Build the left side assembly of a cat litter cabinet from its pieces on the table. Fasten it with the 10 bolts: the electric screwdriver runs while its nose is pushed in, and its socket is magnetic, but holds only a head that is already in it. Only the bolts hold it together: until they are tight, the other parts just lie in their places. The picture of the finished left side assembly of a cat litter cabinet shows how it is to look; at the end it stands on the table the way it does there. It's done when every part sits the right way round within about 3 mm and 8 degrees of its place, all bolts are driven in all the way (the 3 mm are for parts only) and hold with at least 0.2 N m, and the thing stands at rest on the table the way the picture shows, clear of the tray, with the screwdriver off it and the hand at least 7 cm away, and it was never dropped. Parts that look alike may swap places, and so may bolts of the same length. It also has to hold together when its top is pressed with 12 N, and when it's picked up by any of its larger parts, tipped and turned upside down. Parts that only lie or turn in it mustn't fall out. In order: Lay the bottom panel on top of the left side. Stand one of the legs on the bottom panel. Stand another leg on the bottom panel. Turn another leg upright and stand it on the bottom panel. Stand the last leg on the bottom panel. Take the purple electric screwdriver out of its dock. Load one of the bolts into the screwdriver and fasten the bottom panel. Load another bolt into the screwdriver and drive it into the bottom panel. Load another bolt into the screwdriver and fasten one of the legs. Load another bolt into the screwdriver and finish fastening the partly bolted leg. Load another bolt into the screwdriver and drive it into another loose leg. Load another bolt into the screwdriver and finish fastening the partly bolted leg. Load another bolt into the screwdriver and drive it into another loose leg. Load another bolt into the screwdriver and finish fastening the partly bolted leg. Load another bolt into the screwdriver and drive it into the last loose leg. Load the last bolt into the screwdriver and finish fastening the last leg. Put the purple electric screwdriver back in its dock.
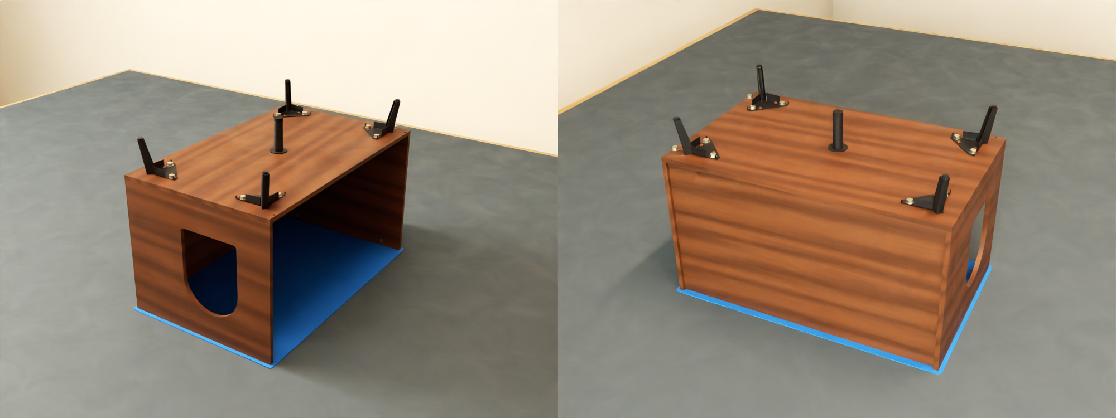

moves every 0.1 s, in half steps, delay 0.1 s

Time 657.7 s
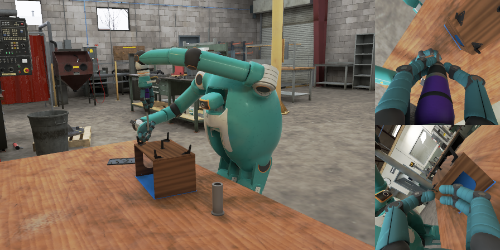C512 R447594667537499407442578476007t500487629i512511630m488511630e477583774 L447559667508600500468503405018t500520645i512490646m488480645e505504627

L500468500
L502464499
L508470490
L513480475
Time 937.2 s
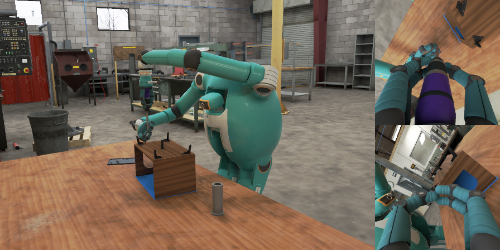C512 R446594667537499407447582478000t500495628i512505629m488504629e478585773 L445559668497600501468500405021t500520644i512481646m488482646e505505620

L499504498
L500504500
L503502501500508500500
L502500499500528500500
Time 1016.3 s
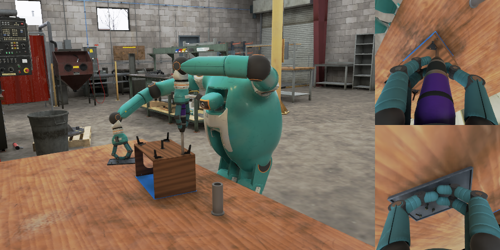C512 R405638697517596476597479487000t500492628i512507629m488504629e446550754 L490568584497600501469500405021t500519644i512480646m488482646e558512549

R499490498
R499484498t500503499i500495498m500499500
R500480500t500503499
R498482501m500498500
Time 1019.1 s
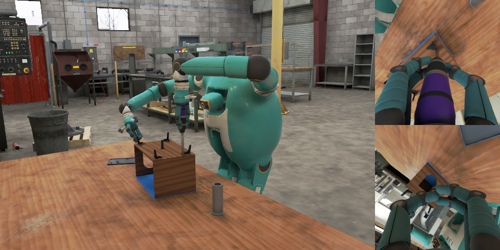C512 R428605681534556425538565566000t500494628i512506631m488503629e458550775 L490568584497600501469500405021t500519644i512480646m488483646e558513549

R538480471437464553500
R540482474436470556500
R541482476436476556500 L500510500
R542480473437480557500
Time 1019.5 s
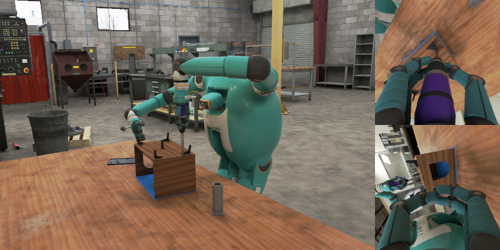C512 R436600675537532413493594532000t500494628i512506631m488503629e465563778 L490568584497600502469500405021t500519644i512480646m488483646e558513549

R541480471439484556500
R539480472441490555500e545572485
R531486478451496546500
R522490483465498535500
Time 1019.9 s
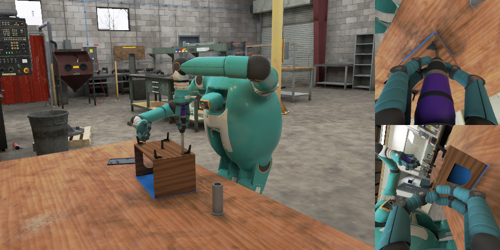C512 R445595669537507408453588488000t500494628i512506631m488503629e474579776 L490568584497600501469500405021t500519644i512480646m488483646e558513549

R512494490480500520500
R504498495 L500512500
R501500497498500501500
R499502498
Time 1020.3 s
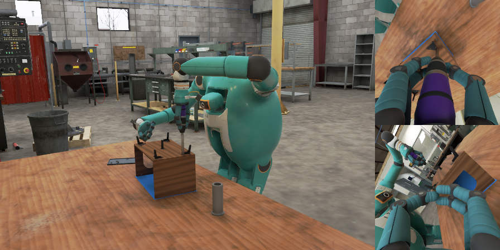C512 R447594668537500407442579478000t500494628i512506631m488503629e479585774 L490568584497600501469500405021t500519644i512480646m488483646e558513549

hold
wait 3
L499508498
L499500498
L498488501
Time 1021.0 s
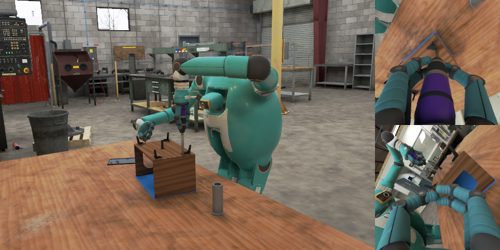C512 R447594668537500407443579477000t500494628i512506631m488503629e479585774 L490568584497600501469500405021t500519644i512480646m488483646e558513549

L498478501
L498460501m500520491
L498436501
L498432504
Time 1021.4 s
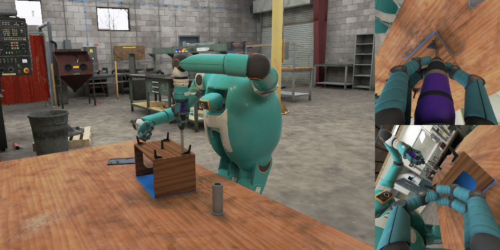C512 R447594667537500407442579477000t500494628i512506631m488503629e479585774 L490563584497600501469500405021t500519644i512480646m488482646e558511550

L493444512
L484464527
L472482552
L461494573
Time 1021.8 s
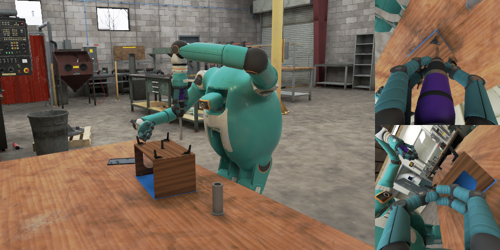C512 R447594667537500407443579477000t500494628i512506631m488503629e479585774 L488552587496600501469500405021t500519644i512481646m488482646e555506552

L456500586
L453500590
L452498591e427488552
L451498589
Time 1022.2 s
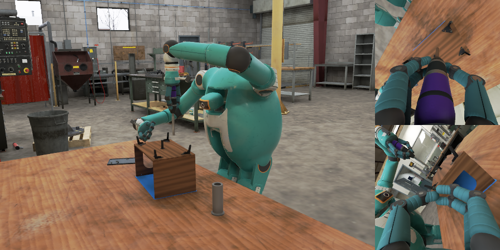C512 R447594667537500407443579477000t500494628i512506631m488503629e479585774 L479551604497600501469500405021t500519644i512481646m488482646e541504560

L451498589
L449500590
L448498593
L450498592
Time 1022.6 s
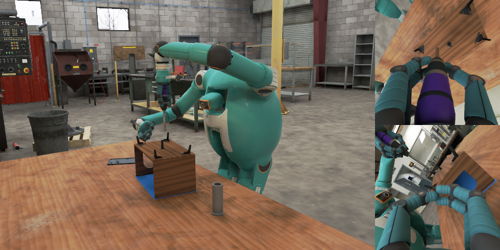C512 R447594667537500407443579477000t500494628i512506631m488503629e479585774 L468551623497600501469500405021t500519644i512481646m488482646e525502574

L451500589
L451500589
L451500589
L452500591
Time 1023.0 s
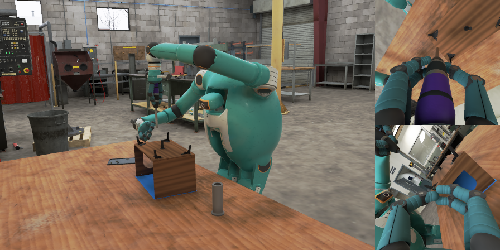C512 R447594667537500407443579477000t500494628i512506631m488503629e479585774 L457551643497600501469500405021t500519644i512481646m488482646e513502592

L452500591
L456502583
L465506563m500521491
L475514542501502502500
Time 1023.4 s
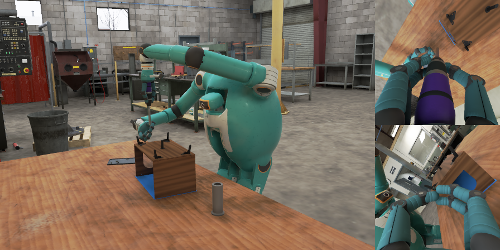C512 R447594668537500407443579477000t500494628i512506631m488503629e479585774 L447552662497600501469500405021t500519644i512481646m488482646e506503614

L487524520
L495526508i500525489
hold
L500502500
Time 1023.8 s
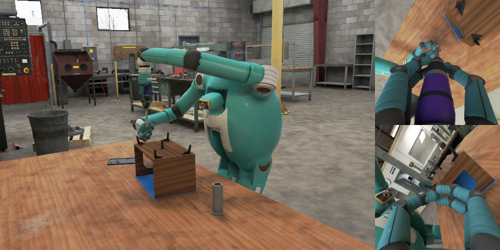C512 R447594667537500407443579477000t500494628i512506631m488503629e479585774 L444556668497600502468501405021t500519644i512481646m488483646e504506622

hold
hold
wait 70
L503500498
L508504497
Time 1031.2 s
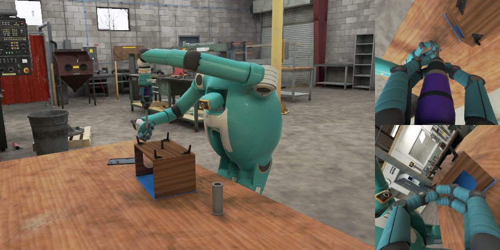C512 R447594667537500407443579477000t500494628i512506631m488503629e479585774 L444557668497600502468501405021t500519644i512481646m488482646e504506622

L508506497
R500498500 L506506498
L503506498
hold
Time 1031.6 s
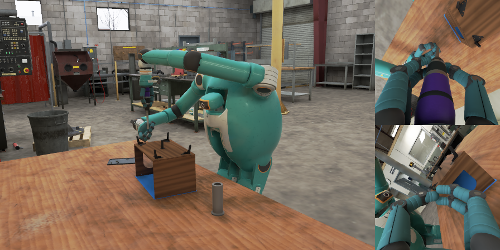C512 R447594667537500407443579477000t500494628i512506631m488503629e479585774 L445558668497600502468501405021t500519644i512481646m488482646e504507619

L499500498
L500500500
hold
hold
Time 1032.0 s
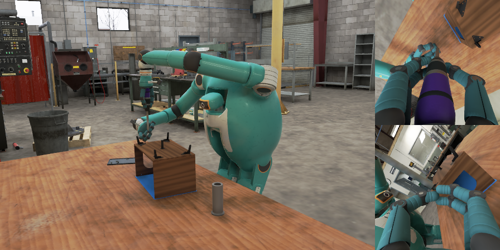C512 R447594667537500407443579477000t500494628i512506631m488503629e479585774 L445559667497600502468501405021t500519644i512481646m488482646e504507619

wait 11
L500500500
hold
L503502501
L502500499500518500500
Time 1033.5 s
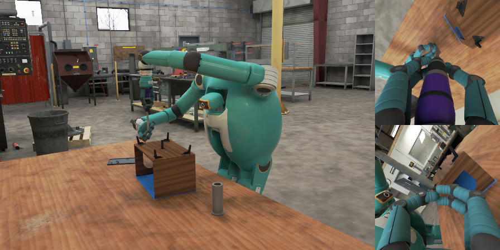C512 R447594668537500407443579477000t500494628i512506631m488503629e479585774 L445559667497600502468501405021t500519644i512481646m488482646e504507619

L500500500500540500500
L500498500502552499500
L501498502500554500500
L500498500500554500500
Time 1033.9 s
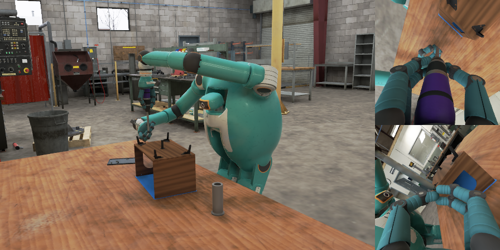C512 R447594668537500407443579477000t500494628i512506631m488503629e479585774 L445560668498600503442501418021t500519644i512481646m488483646e504508618

L498498501500554500500
L498498501500554500500
L500498500500556500500
L502500499500554500500
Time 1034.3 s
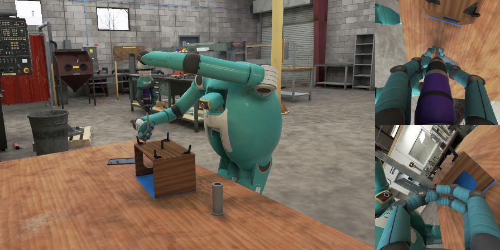C512 R447594668537500407443579477000t500494628i512506631m488503629e479585774 L445559668499600504415501448021t500519644i512481646m488482646e504509619

L502500499500554500500
L501498502500554500500
L501498502500554500500
L500498500500556500500
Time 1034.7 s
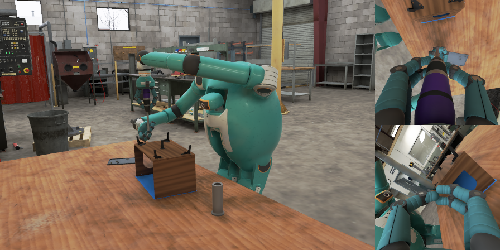C512 R447594667537500407443579477000t500494628i512506631m488503629e479585774 L445560668501600504401501486021t500519644i512481646m488483646e503510620

L499498498500554500500
L500498500499554498500
L503498501499554498500
L503498501500554500500
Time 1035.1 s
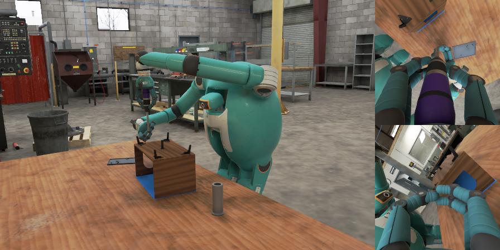C512 R447594667537500407443579477000t500494628i512506631m488503629e479585774 L445560668503600503403502526021t500519644i512481646m488483646e503511621

L500498500500554500500
L500500500500536500500
L501500502500516500500
hold
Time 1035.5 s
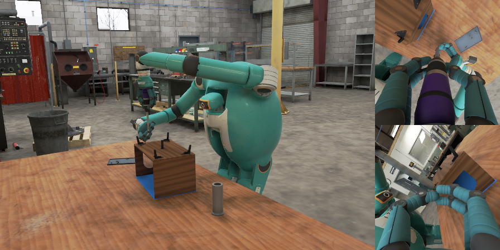C512 R447594668537500407443579477000t500495628i512506631m488503629e479585774 L445560668503600503416501555021t500519644i512481646m488483646e503511622

Rt500502500 L503496501
Rt500500501i500498499m500499500 L502494499m500521490
L500492500
hold
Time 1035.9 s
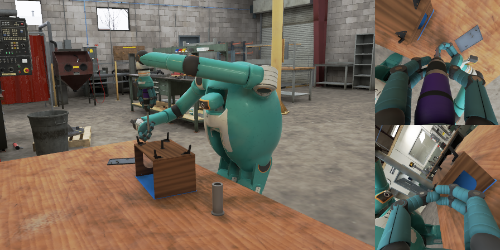C512 R447594667537500407443579477000t500496627i512505631m488504629e479585774 L445559668504600503417502555021t500519644i512481646m488483646e503511622

Rt500501500i500497498
Rt500502499m500498499
Ri500496497m500497499
hold
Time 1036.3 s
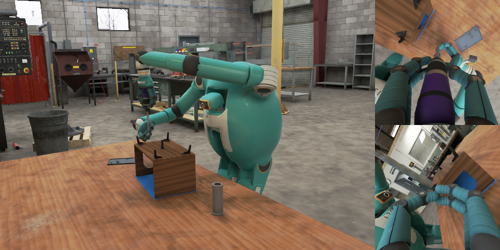C512 R447594668537500407443579477000t500496627i512504631m488504629e479585774 L445559668504600503417502555021t500519644i512481646m488483646e503511623

hold
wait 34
L500500500
L500502500501500502500
L500502500
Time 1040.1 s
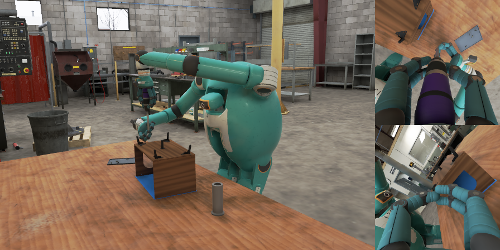C512 R447594668537500407443579477000t500496627i512504631m488503630e479585774 L445559668503600503417501555021t500519644i512481646m488483646e503511623

hold
L499500498500486500500
L500500500500464500500
L500500500498450501500
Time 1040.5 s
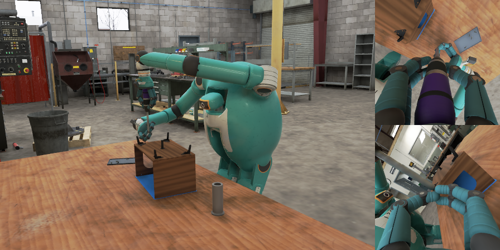C512 R447594668537500407443579477000t500496627i512504631m488503630e479585774 L445560668503600503413501549021t500519644i512481646m488483646e503511622

Rt500501500i500498498m500499499 L499498498498444501500
L499498498500444500500
L500498500500446500500
Rm500498500 L500498500500446500500
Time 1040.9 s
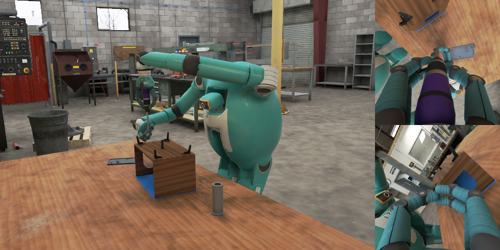C512 R447594668537500407443579477000t500496627i512504631m488504629e479585774 L445560668501600504401501510021t500519644i512481646m488483646e503511621

L501498502500446500500
L501498502500446500500
L498498501500446500500
L497498499500446500500
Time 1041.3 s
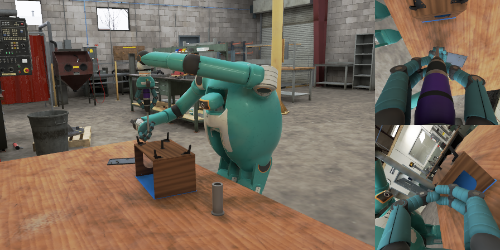C512 R447594667537500407443579477000t500496627i512504631m488504630e479585774 L445560668500600504405501470021t500519644i512481646m488483646e503510620

L499498498500446500500
L501498497500444500500
L503500498501444502500
L503500501501446502500
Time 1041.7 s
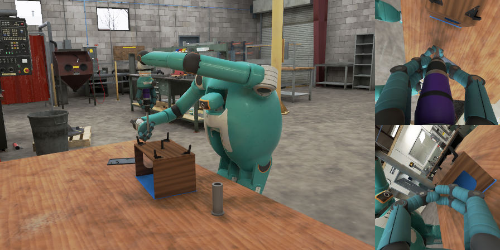C512 R447594668537500407443579477000t500496627i512504631m488504630e479585774 L445560668499600503424501434021t500519644i512481646m488483646e504509619

L501500502500446500500
L498498501500446500500
L500498500500446500500
L500498500500460500500
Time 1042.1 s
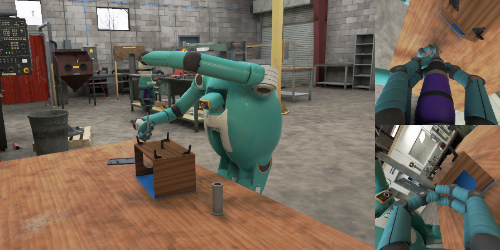C512 R447594668537500407443579477000t500496627i512504631m488504630e479585774 L445560668497600502456501410021t500519644i512481646m488483646e504507619

R502500499 L500500500500482500500
L500498500
hold
L500494500
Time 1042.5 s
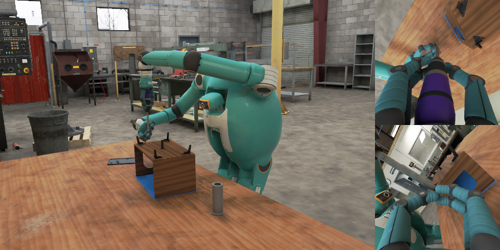C512 R447594667537500407443579477000t500496627i512504631m488504630e479585774 L445560668497600502468501405021t500519644i512481646m488483646e504507619

L500494500
L500494500
hold
hold
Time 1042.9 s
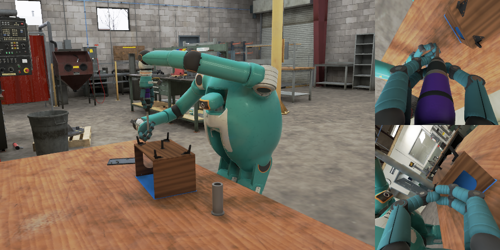C512 R447594667537500407443579477000t500496627i512504631m488504630e479585774 L445559668497600502468501405021t500519644i512481646m488483646e504506619

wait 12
L500492500
L500486500
L496484501500498500500
L489486502
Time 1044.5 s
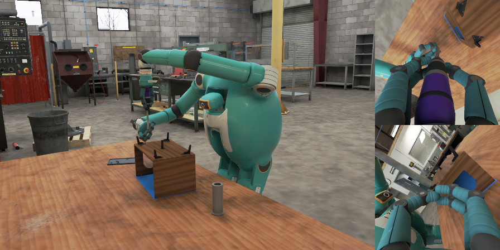C512 R447594667537500407443579477000t500496627i512504631m488504630e479585774 L445558668497600502468501405021t500519644i512481646m488483646e505506619

L491490504
L497494502502500499500
L500498500
L502498499500500500500
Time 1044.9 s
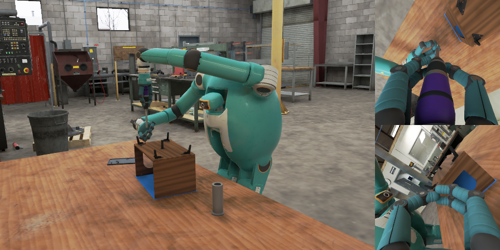C512 R447594668537500407443579477000t500496627i512504631m488504630e479585774 L443556668497600503469502405021t500519644i512481646m488483646e504505622

L500498500
L500498500
hold
hold
hold
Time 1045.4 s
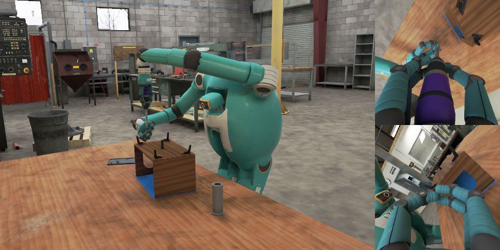C512 R447594667537500407443579477000t500496627i512504631m488504630e479585774 L443556668497600502469501405021t500519644i512481646m488483646e504506622

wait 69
R497500509
R490502521
R482504535507500493500
R476506544516500485500
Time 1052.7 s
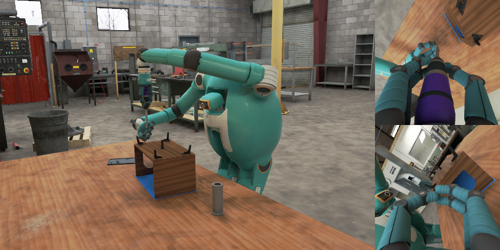C512 R446594670537500407443579477000t500496627i512504631m488504630e479585774 L443556668497600502469501405021t500519644i512481646m488483646e504506622

R471510540530502473500
R471514526543506460500
R471516514552510452500
R472516509556514450500
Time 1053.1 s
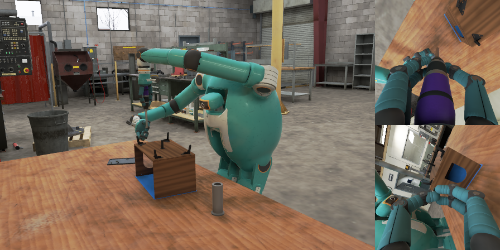C512 R440597677537513408459591496000t500496627i512504631m488504630e475576779 L443556668497600502469501405021t500519644i512481646m488483646e504506622

R474516507556518450500
R475518509555522452500i500497498
R474518507553526453500m500498499
R474516505553530456500t500502500i500496498
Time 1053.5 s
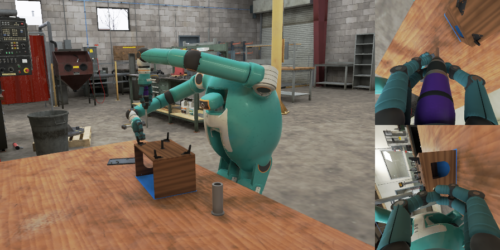C512 R435601679534536413497593538000t500496627i512504631m488504630e467562780 L443556668497600502469501405021t500519644i512481646m488483646e504506622

R474516505553532456500t500502499m500497498
R476516506552536459500
R474518507551540462500t500502499
R474516507550544463500m500497499
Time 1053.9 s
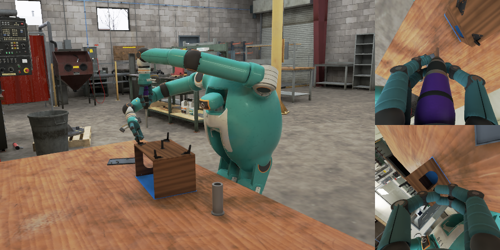C512 R429605681530558424536567565000t500496628i512504631m488503630e460550778 L443556668497600502469501405021t500519644i512481646m488483646e504506622

R474516507549548466500
R477516505549550468500
R476516504546552472500
R474516505546556475500m500498499
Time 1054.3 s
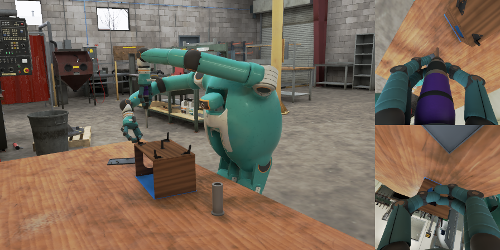C512 R423609683524576439571529564000t500496628i512503631m488503630e455543773 L443556668497600502469501405021t500519644i512481646m488483646e504506622

R473518506545558478500i500498498
R473518503545560481500
R475520502542562484500
R474520505540564488500e477486458
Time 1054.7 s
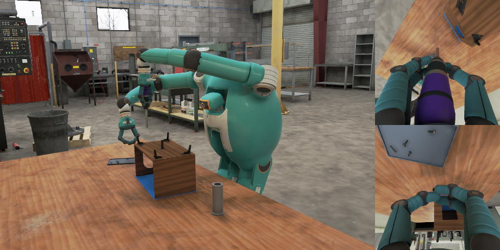C512 R417614684517590459594498533000t500496628i512503631m488503630e450539766 L443556668497600502469501405021t500519644i512481646m488483646e504506622

R476520506538564492500
R474520505538564497500
R481532503532556498500
R488548500520538501500
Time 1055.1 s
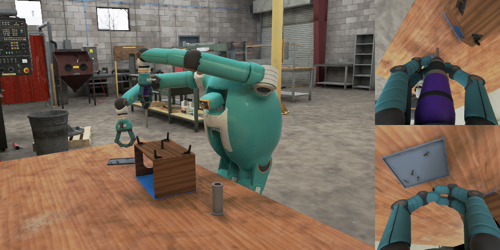C512 R412618686508598481598489484000t500496628i512503631m488503630e446537757 L443556668497600502469501405021t500519644i512481646m488483646e504506622

R494560502510522501500
R497562502
R498554501
R502542499501500502500
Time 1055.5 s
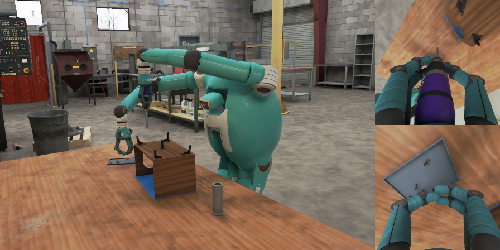C512 R410630686505599489593491465000t500496628i512503631m488503630e444543751 L443556668497600502469501405021t500519644i512481646m488483646e504506622

R503530501
R501522502
R501514502t500499500i500500498m500499499
Rt500494501i500505499m500505500
